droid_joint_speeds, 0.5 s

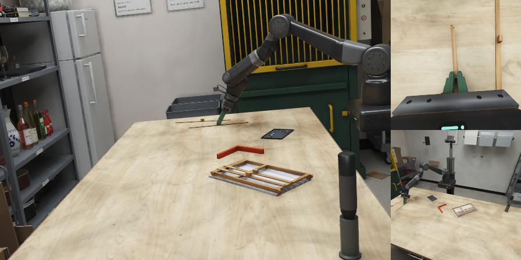R joints 25 74 47 25 34 -46, 754 -332 780, 50 3 -86, 5 -100 -1, 7. Torso joints 479. Base. Camera 593 1990 1312, 12 -96 -24, -99 -10 -11

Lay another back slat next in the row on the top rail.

[0.00, 0.00, 0.01, 0.01, -0.01, -0.01, 0.75, 0.000, 0.000, 0.000, 0.000]
